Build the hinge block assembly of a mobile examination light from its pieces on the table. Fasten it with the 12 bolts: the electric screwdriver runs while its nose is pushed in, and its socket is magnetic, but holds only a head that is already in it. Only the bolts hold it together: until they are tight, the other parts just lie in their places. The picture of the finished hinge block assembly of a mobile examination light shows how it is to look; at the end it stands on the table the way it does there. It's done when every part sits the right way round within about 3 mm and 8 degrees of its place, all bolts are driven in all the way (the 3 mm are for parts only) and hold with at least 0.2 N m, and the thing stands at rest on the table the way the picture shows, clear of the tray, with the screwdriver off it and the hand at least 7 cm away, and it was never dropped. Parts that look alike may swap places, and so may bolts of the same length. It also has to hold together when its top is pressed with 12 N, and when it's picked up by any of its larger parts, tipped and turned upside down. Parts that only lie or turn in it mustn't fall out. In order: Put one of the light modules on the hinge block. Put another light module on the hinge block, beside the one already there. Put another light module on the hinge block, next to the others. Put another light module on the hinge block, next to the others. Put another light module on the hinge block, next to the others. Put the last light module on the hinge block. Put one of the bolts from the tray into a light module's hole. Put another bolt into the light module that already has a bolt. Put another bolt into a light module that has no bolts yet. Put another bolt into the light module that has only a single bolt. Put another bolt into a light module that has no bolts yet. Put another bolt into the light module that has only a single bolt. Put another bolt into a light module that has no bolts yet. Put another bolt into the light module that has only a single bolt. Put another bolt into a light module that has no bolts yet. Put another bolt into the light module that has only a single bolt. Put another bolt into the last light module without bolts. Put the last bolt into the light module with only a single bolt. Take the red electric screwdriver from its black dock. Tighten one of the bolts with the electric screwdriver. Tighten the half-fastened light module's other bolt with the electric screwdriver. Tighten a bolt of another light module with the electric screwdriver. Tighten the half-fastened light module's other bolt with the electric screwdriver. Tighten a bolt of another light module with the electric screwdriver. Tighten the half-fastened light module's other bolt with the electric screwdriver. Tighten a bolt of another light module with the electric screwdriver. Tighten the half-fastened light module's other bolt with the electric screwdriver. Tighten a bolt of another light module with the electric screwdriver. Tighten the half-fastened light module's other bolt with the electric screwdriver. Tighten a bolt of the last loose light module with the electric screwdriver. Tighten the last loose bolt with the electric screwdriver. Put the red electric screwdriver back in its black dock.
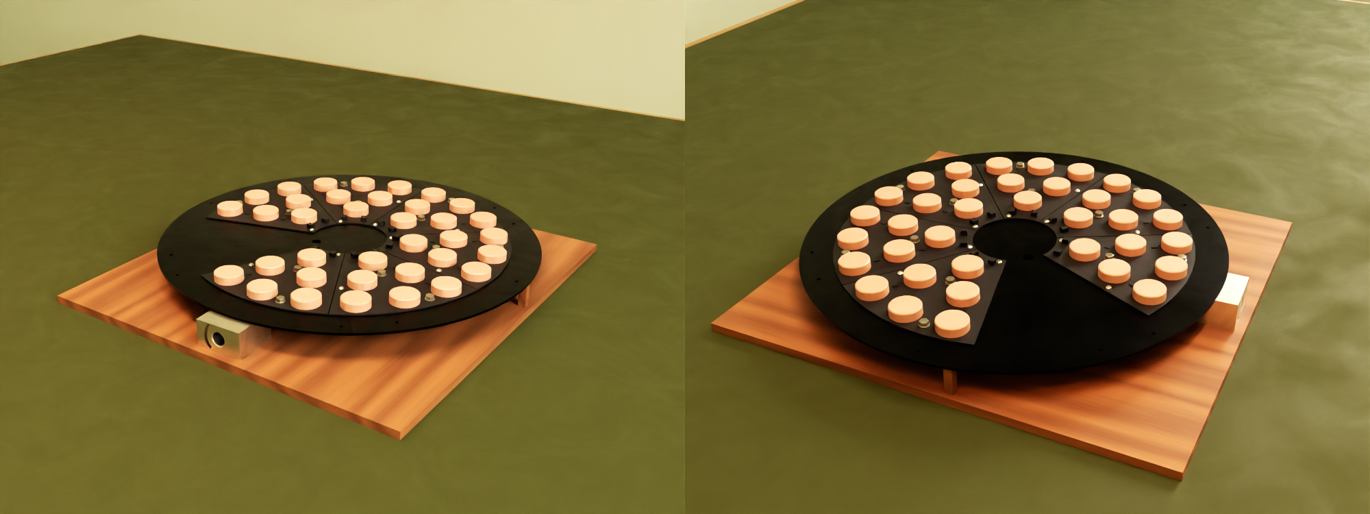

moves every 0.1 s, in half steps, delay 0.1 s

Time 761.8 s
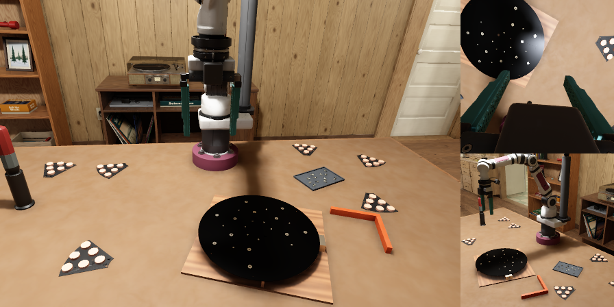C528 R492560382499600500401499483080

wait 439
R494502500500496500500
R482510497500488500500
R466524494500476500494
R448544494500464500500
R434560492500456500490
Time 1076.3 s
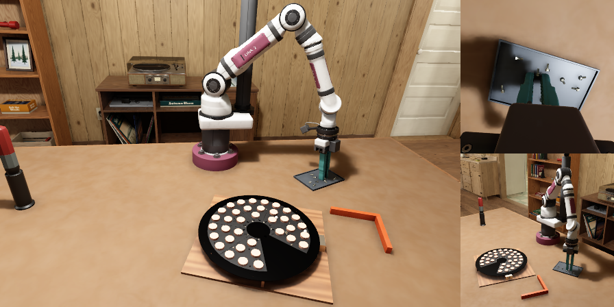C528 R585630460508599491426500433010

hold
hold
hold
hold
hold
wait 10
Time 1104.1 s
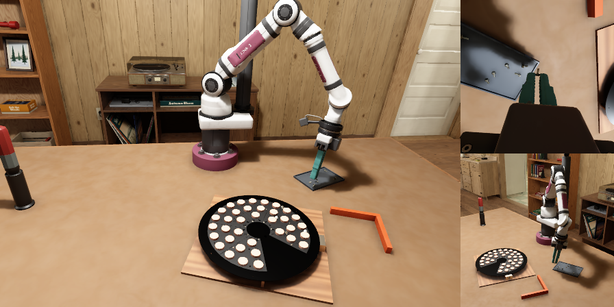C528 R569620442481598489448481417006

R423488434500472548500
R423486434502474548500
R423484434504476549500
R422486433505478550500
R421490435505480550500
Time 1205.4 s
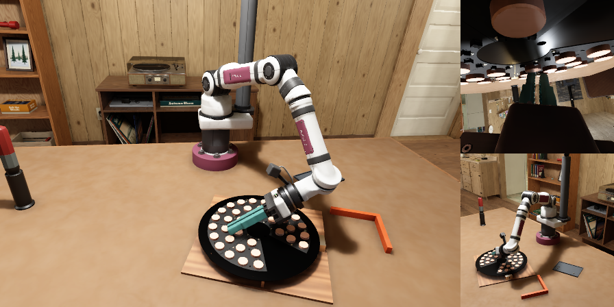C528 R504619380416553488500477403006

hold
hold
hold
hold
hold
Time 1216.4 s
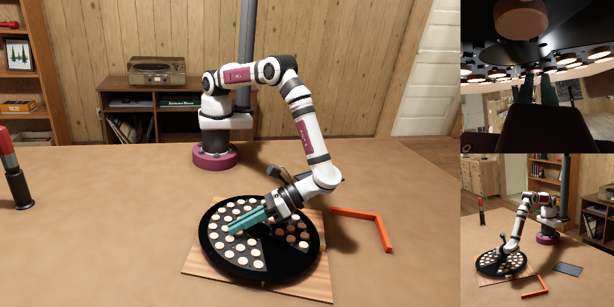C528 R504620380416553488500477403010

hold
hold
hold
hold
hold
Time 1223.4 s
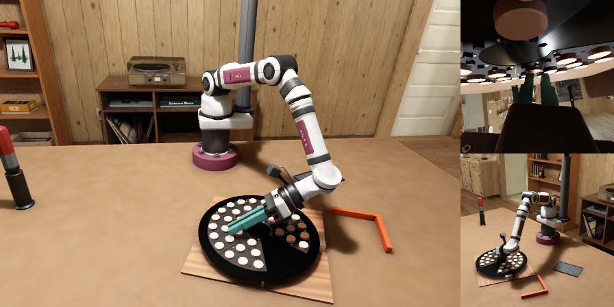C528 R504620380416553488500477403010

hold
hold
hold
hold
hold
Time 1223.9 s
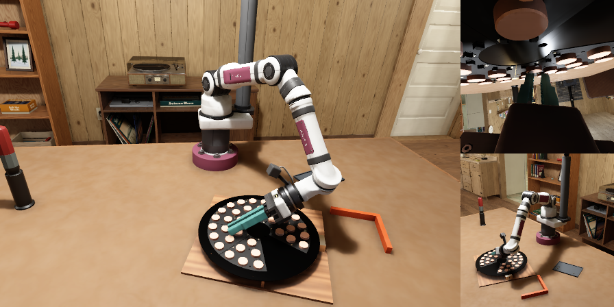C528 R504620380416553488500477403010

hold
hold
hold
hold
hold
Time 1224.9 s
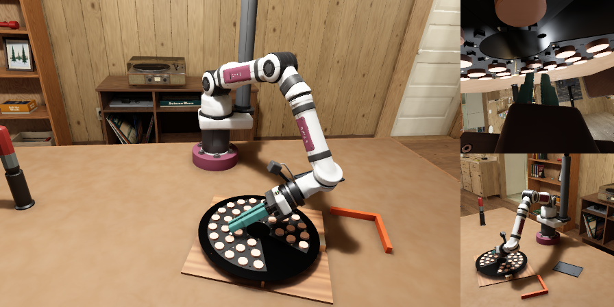C528 R504617381416553488500477403010

R564484548488506478500
R579492556487508473500
R584498563486510471500
R585500567487510469500
R585502572490512468500
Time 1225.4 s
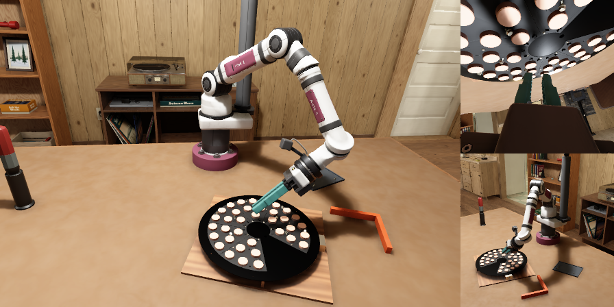C528 R521613393428568484489467406014

R587502573491516468500
R587502573491518468500
R584504574492518466500
R582506573494518467500
R585508572498520469500
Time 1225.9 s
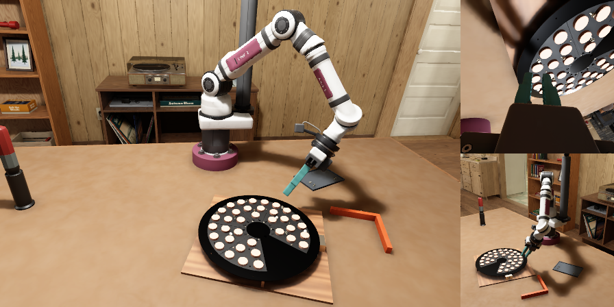C528 R544614413449584484467464413014

R587508573499522467500
R587508573500522468500
R585510572501524470500
R585514572501524470500
R583514576503524471500
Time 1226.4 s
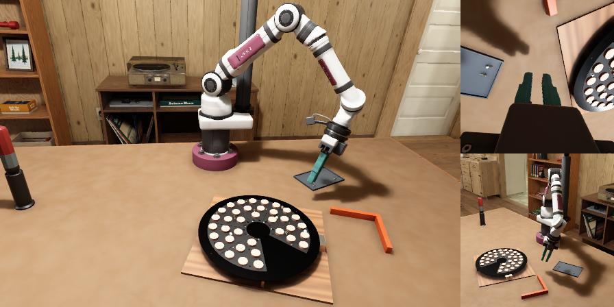C528 R567616433471595489443474422014

R579514580507524473500
R576514579507526473500
R571514575509524473500
R559518561507520477500
R543526544504516484500
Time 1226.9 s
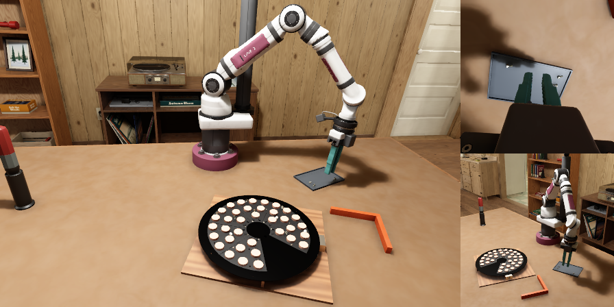C528 R587620454492600497423492437014

R524530525504510491500
R513532510
R504524502
hold
R500502500
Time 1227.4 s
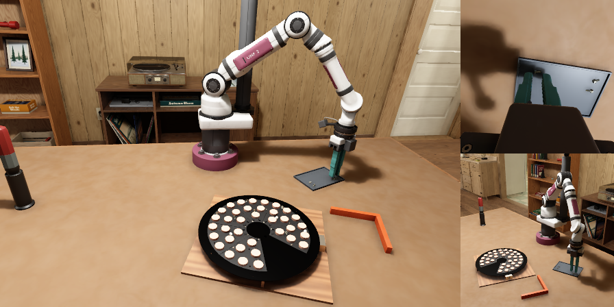C528 R594627460499600499418499443014

hold
hold
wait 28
R500504500500496500500
R499508502500492500500
R499510502
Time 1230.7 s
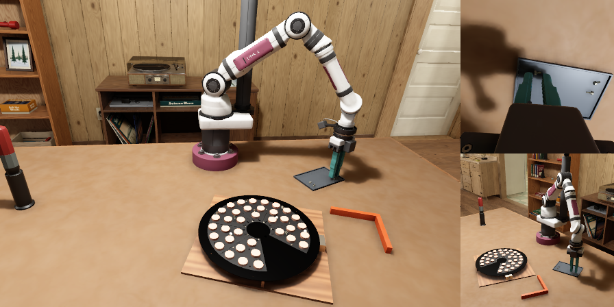C528 R594628460500600500419500442014

R500510500
R500510500
R500508500
R500506500
hold
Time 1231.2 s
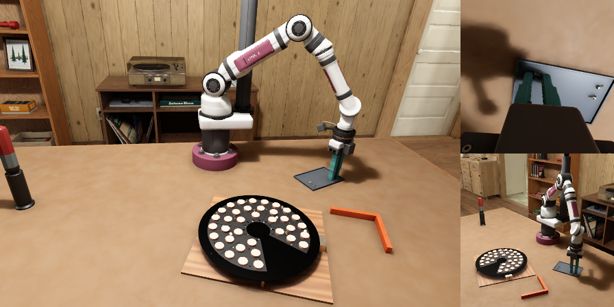C528 R594630461500600500420500440014

hold
hold
hold
hold
hold
hold
hold
hold
hold
hold
hold
R500502500500500500486
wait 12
R499502502
R499502508
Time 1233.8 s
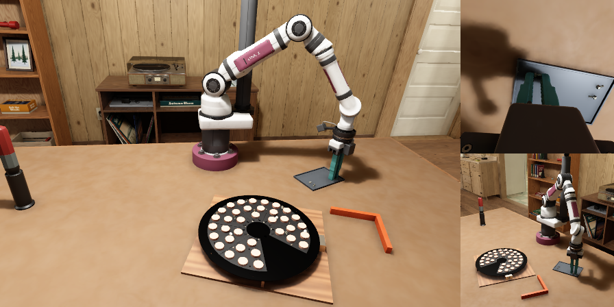C528 R594630461500600500420500440010

R497502512
hold
R499500502500500500514
R500500500500500500504
hold
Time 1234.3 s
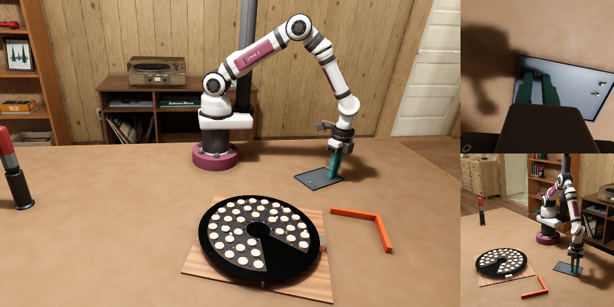C528 R593630462500600500420500440020

hold
hold
hold
hold
hold
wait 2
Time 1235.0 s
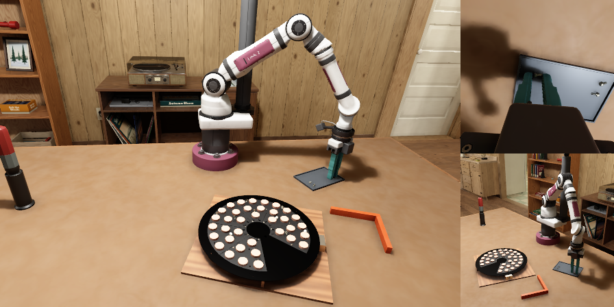C528 R593630462500600500420500440014

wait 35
R500494500500502500500
R502478501500506500500
R502472501498514499503
R503482499498528499500
R503494499498540499500
R503498499496548498500
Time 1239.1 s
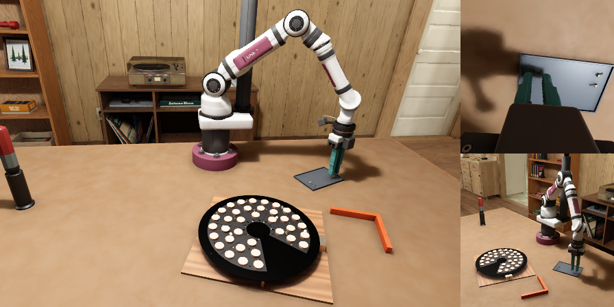C528 R594626462500600499413500450014

R504500500496550498497
R504500502496552498500
R504500502496552498495
R504498500496552500500
R504498500496552500500
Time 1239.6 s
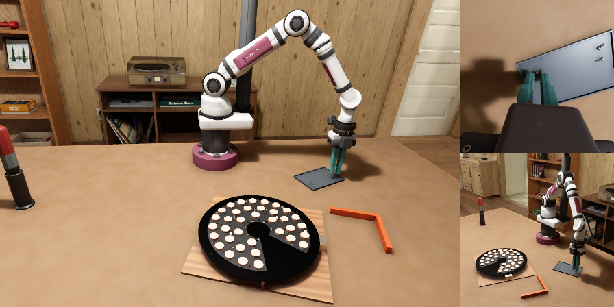C528 R595626463500600496400500495009

R504500500496552500500
R503500499496552500500
R502500501497552501500
R502500501497552501500
R502500501497552503500
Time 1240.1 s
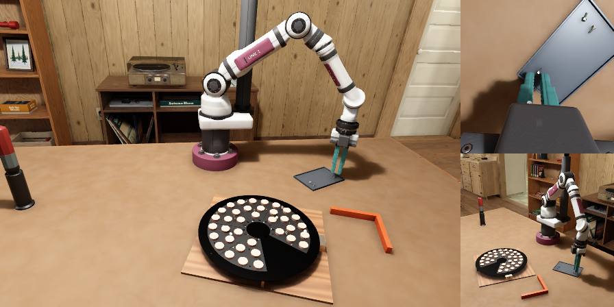C528 R596626463496600493410500543009

R503498499497548503500
R503500499497544501500
R502504501497536501500
R502508501499524502500
R500508500499512502500
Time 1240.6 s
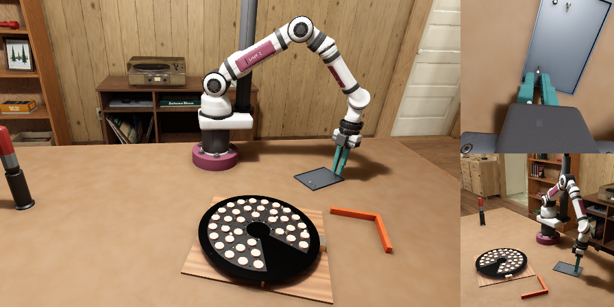C528 R597626463491599493436500577009

R500506500500506500500
hold
hold
hold
hold
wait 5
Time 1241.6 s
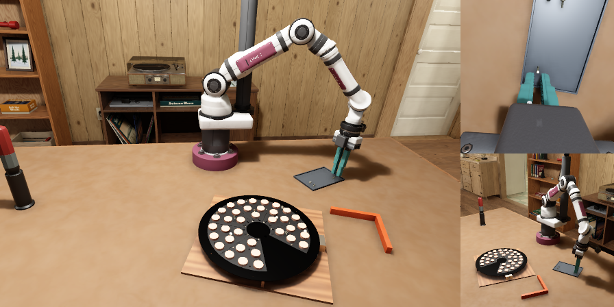C528 R597627464490599493441500581009

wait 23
R498508499
R498516499
R498516499
R500512500
hold
hold
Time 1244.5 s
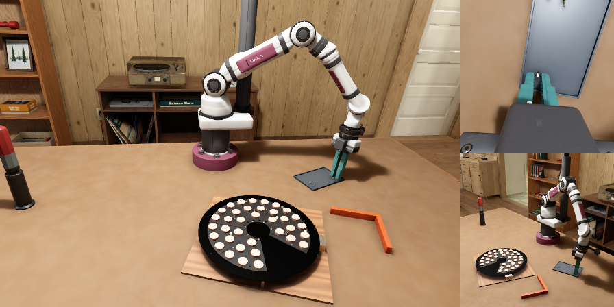C528 R597630463490599493441500581009

hold
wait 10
R500502500500500500491
hold
hold
hold
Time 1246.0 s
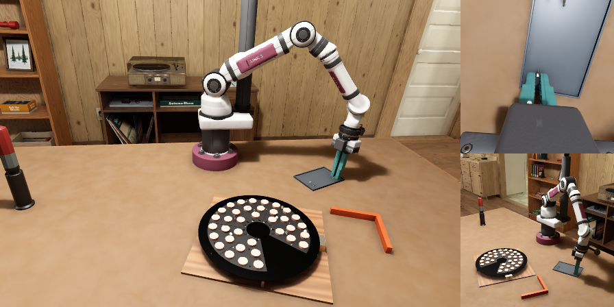C528 R597630463490599493441500581006

hold
hold
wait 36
R500496500
R499478497
R492462492502502501500
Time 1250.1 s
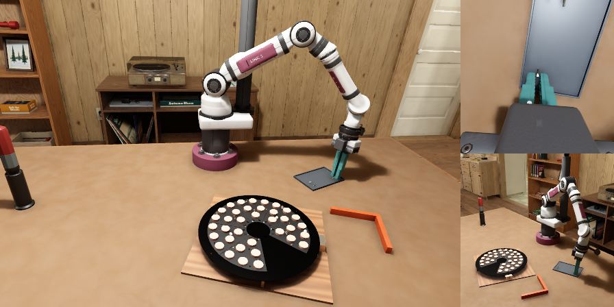C528 R597630463490599493441500581006

R472460478510508502500
R451468462518516503500
R436476452527522503500
R425480445530526501500
R418482442531528498500
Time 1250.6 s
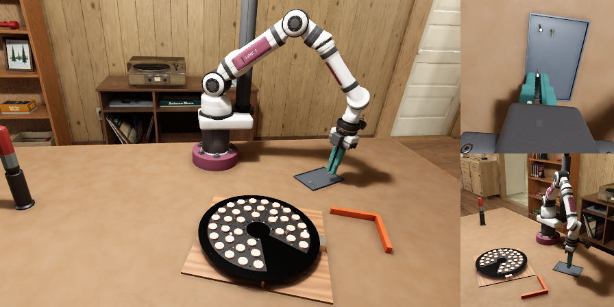C528 R588621456490599507450489586006

R417482440532530491500
R423482440532534485500
R430484439531536478500
R436484435526538474500
R440488430519538471500
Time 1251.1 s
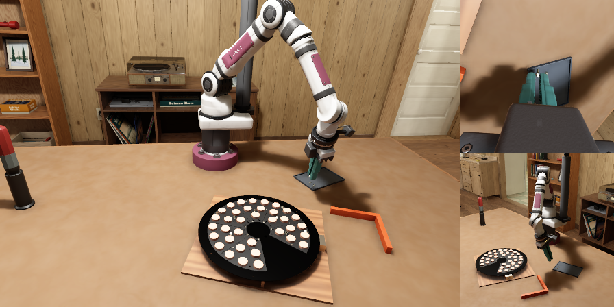C528 R567616440509592537473466590006

R442492426511540468500
R441494424506540466500
R441496417500540468500
R442496411496542468500
R437500411490542472500
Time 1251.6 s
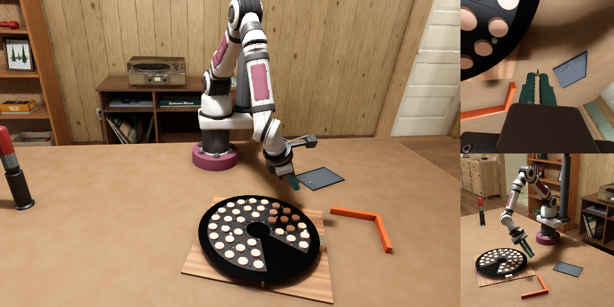C528 R552612420550579536496461592006

R433502412487540475500
R428502416483540478500
R423502419482538482500
R417502423480538485500
R413502427479538487500
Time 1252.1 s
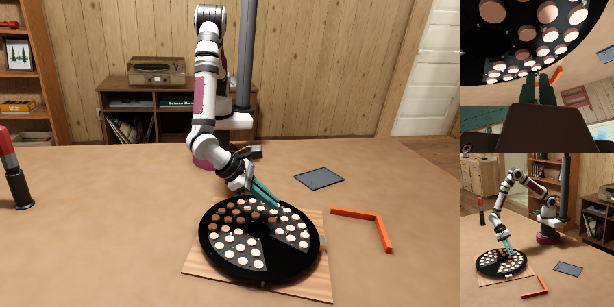C528 R534612396575566504521470593006

R406504433480538492500
R402504438481536494500
R404504445480534496500
R415506454482530497500
R434512466487524499500
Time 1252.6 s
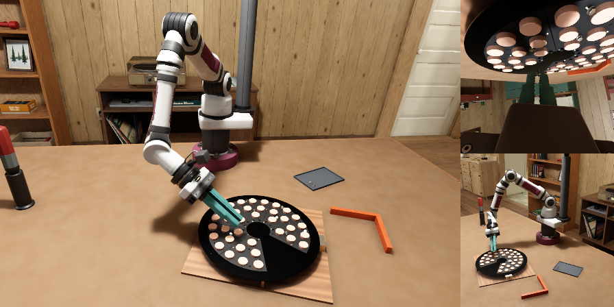C528 R510613379576556468548483586006

R456520475491516501500
R477528486
R492526494
R498516499
R500506500500502500500
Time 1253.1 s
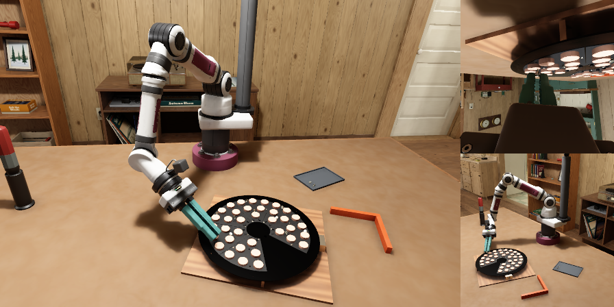C528 R500618373572553455558489581006

hold
hold
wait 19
R500502500
R501506498
R501506498
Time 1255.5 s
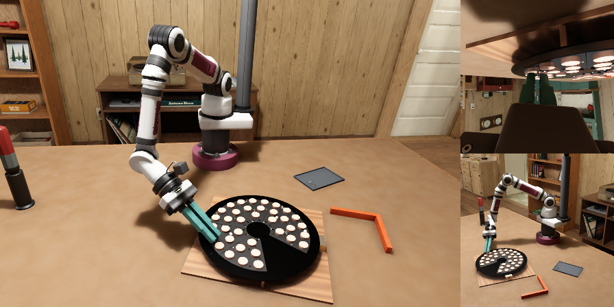C528 R500619373572553455559489580006

R500504500
R500504500
R500504500
hold
hold
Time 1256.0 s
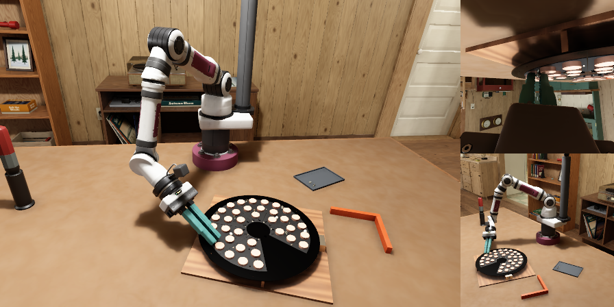C528 R500620373572553455559489580006

hold
hold
hold
hold
hold
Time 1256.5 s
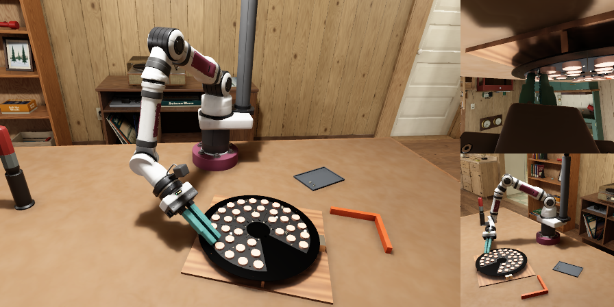C528 R500620373572553455559489580006

hold
R500502500500500500514
R500502500500500500504
R500500500
hold
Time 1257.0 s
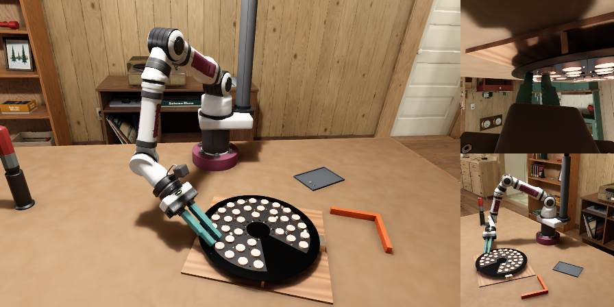C528 R500620373572553455559489580018

hold
hold
hold
hold
hold
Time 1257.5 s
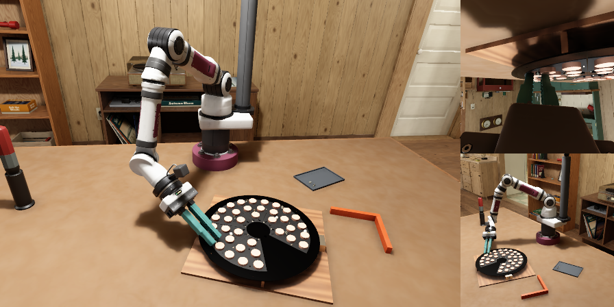C528 R500620373572553455559489580010

hold
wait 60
R500498500
R502482501
R507464505501496503500
R531466519501484507500
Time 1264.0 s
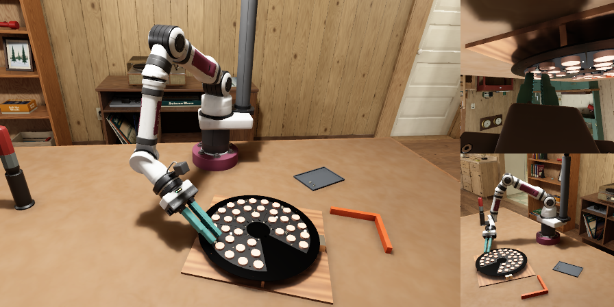C528 R500618373572553455559489580010

R560480533500470511500
R580490546499458513500
R593494553500450515504
R590496559499448517500
R584496563498448516500
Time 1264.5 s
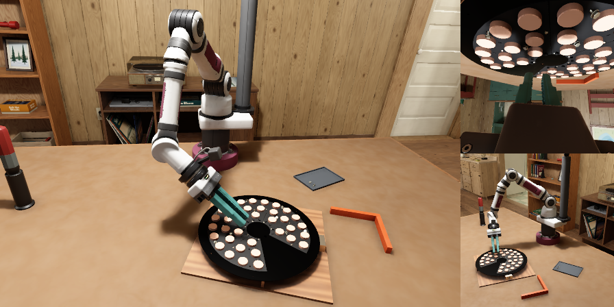C528 R519614384575563480530495595014

R575496564498448516500
R568498565495448517500
R562500565493448517500
R556500564494448515500
R548500561492448514500
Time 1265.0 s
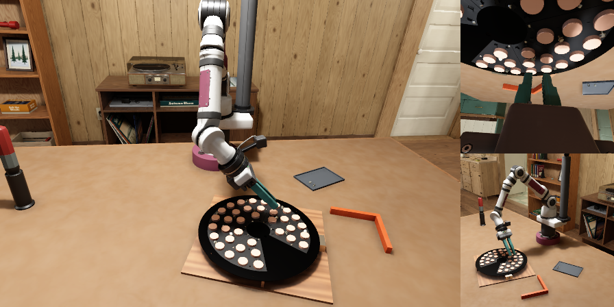C528 R537613402566575510484501599014

R542500561491448516500
R538502561489448515500
R534502559488448513500
R532502554488448513500
R529504551488448513500
